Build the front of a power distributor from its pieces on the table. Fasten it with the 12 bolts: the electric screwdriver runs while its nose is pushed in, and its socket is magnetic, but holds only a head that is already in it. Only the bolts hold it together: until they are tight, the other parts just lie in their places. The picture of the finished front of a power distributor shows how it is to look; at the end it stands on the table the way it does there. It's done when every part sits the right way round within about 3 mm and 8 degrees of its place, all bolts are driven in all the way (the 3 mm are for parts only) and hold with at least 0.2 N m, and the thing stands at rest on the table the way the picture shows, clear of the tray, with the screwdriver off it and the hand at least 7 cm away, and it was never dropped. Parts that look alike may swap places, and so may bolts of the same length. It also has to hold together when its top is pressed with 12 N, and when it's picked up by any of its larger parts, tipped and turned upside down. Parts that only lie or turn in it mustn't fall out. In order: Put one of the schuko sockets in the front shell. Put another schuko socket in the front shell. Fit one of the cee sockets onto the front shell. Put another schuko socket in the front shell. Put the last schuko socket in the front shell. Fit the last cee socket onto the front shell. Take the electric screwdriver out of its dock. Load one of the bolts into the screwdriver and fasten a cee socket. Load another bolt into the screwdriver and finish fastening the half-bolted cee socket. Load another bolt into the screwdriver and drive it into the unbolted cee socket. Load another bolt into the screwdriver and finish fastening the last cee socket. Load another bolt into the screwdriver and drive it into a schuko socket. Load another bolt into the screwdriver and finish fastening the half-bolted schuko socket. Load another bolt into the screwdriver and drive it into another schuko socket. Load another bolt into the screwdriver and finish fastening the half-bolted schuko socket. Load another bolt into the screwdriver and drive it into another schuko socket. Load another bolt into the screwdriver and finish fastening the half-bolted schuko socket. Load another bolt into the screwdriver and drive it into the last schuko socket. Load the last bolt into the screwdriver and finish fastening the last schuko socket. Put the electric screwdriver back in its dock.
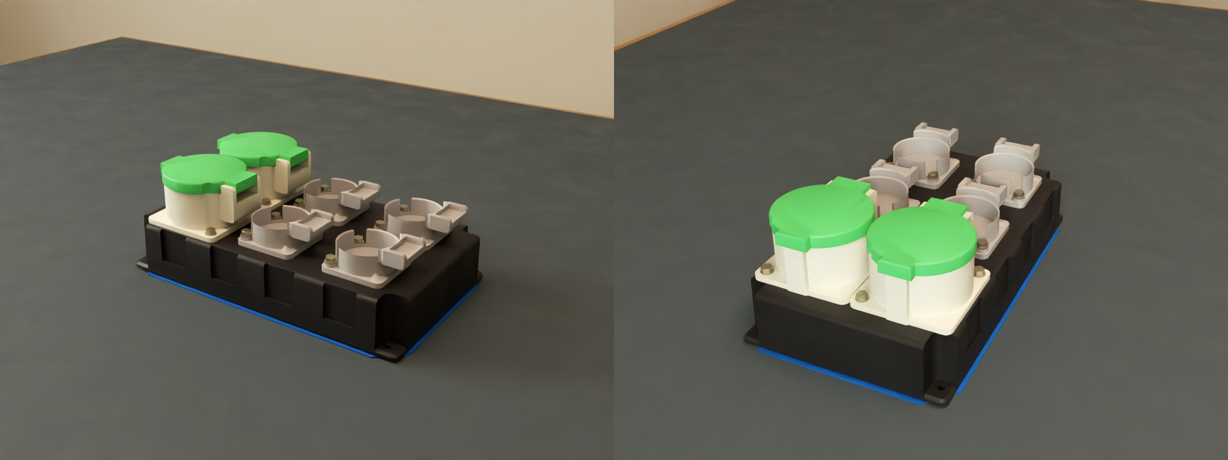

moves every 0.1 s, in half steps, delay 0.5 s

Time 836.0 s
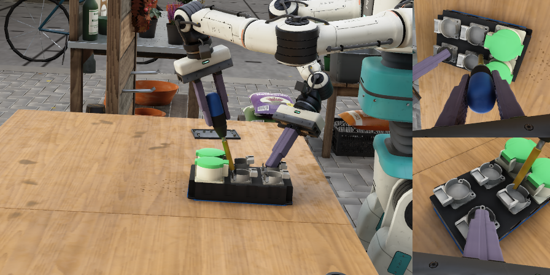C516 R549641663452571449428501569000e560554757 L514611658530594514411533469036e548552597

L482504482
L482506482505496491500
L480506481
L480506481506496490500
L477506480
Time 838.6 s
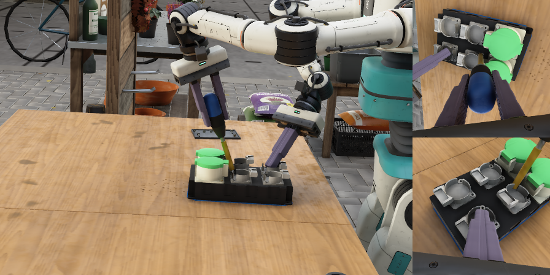C516 R549641663451571449428501569000e560554757 L513611658532593515412536470036e548552598

hold
hold
hold
hold
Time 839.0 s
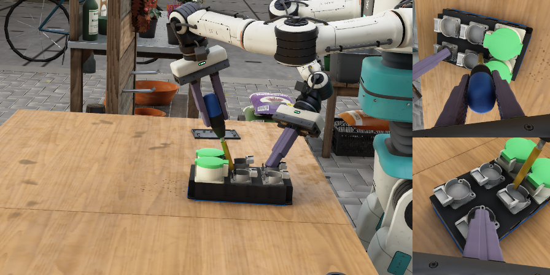C516 R549641663451571449428501569000e560554757 L513611658533593515412536470036e547552598

hold
hold
hold
L480506478502496490500
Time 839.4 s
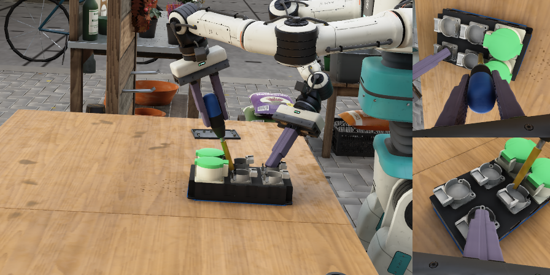C516 R549641663451571449428501569000e560554757 L513611658533593516412536469036e548552598

hold
hold
hold
hold
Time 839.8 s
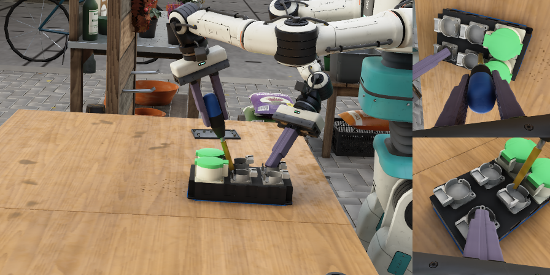C516 R549641663451571449428501569000e560554757 L513611658533593516412536469036e548552598

hold
hold
hold
hold
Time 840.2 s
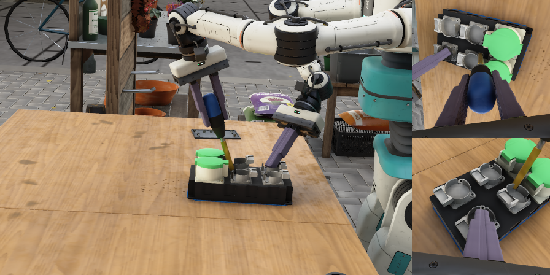C516 R549641663451571449428501569000e560554757 L513611658533593516412536470036e547552598

hold
hold
hold
hold
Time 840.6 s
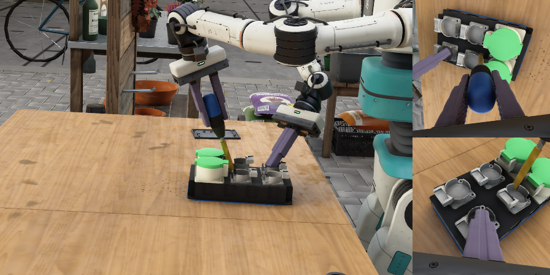C516 R549641663451571449428501569000e560554757 L513611658533593516412536470036e547552598

hold
hold
hold
hold
hold
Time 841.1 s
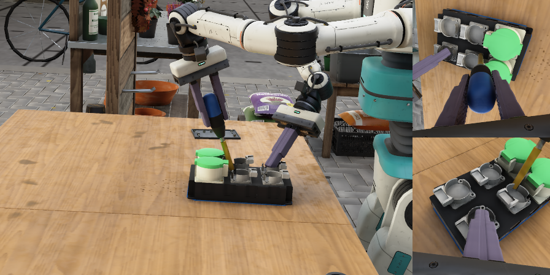C516 R548641663451571449428501569000e560554757 L513611658533593516412536470036e547552598

hold
hold
hold
hold
hold
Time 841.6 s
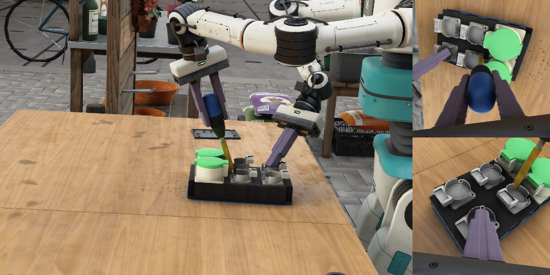C516 R548641663451571449428501569000e560554757 L513611658533593516412536470036e547552598

hold
hold
L481508480
L481506480
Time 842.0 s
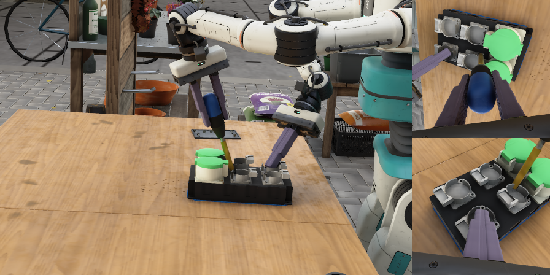C516 R548641663451571449428501569000e560554757 L513611658533593516412536470036e547552598

hold
hold
hold
hold
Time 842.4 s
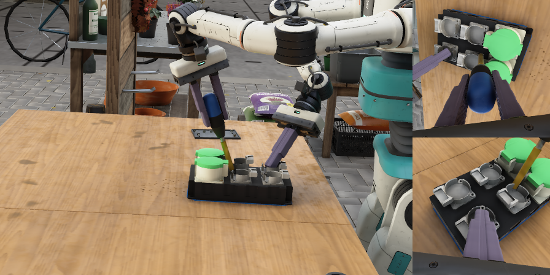C516 R548641663451571449428501569000e560554757 L513611658533593516412536470036e547552598

hold
hold
hold
hold
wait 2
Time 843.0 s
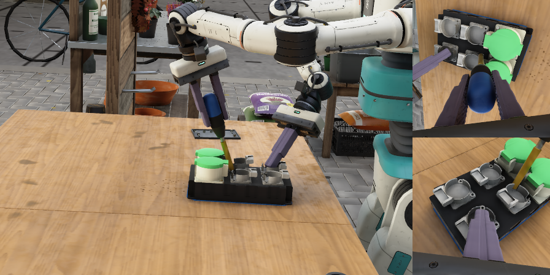C516 R548641663451571449428501569000e560554757 L513611658533593515412536469036e547552598

hold
hold
hold
hold
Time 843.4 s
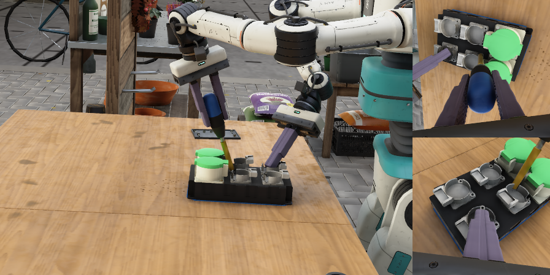C516 R548641663451570449428501569000e560554757 L513611658533593515412536469036e547552598

hold
hold
hold
hold
